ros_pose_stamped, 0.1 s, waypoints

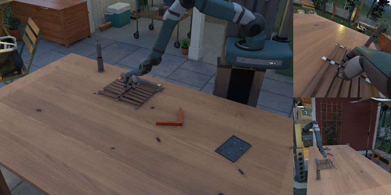R 154 -614 48, 36 -15 -92, -36 -93 0, 13, tips 15 27 124, 15 67 125, 6 44 74. Base. Camera 1433 -205 880, -81 -19 -55, -22 97 -1
pose: {position: {x: 0.1543, y: -0.6135, z: 0.0479}, orientation: {x: 0.963, y: -0.181, z: 0.195, w: 0.039}}
gripper: {position: 0.0127}
thumb: {thumb_x: 0.0154, thumb_y: 0.0274, thumb_z: 0.1242}
index: {index_x: 0.0154, index_y: 0.0668, index_z: 0.1252}
middle: {middle_x: 0.0058, middle_y: 0.0435, middle_z: 0.0744}
base: {forward: 0.0000, left: 0.0000, turn_left: 0.000}

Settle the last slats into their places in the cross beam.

pose: {position: {x: 0.1727, y: -0.6352, z: 0.0494}, orientation: {x: 0.963, y: -0.182, z: 0.196, w: 0.038}}
gripper: {position: 0.0020}
thumb: {thumb_x: 0.0164, thumb_y: 0.0352, thumb_z: 0.1222}
index: {index_x: 0.0164, index_y: 0.0595, index_z: 0.1232}
middle: {middle_x: 0.0058, middle_y: 0.0435, middle_z: 0.0720}
base: {forward: 0.0008, left: 0.0000, turn_left: 0.000}
